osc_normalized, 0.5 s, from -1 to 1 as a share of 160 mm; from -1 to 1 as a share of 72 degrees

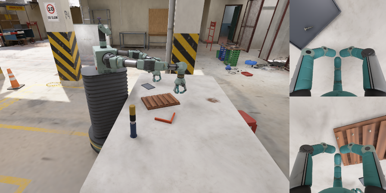R 563 -522 101, 0 0 -100, -67 75 0, 13, tips 0 -15 132, 12 7 132, -13 7 133. L 566 -49 35, -1 11 -99, -4 99 11, 12, tips 0 14 132, 12 -7 133, -12 -7 133. Base. Camera -172 -1520 702, 33 82 -47, 93 -38 0

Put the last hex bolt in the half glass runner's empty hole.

[0.000, 0.000, 0.000, 0.000, 0.000, 0.000, 0.81, 0.000, 0.000, 0.000, 0.000, 0.000, 0.000, 0.000, 0.000, 0.000, -0.324, -0.234, 0.041, -0.066, 0.017, -0.432, 0.84, 0.000, 0.000, 0.000, 0.000, 0.000, 0.000, 0.000, 0.000, 0.000, 0.000, 0.000, 0.000]
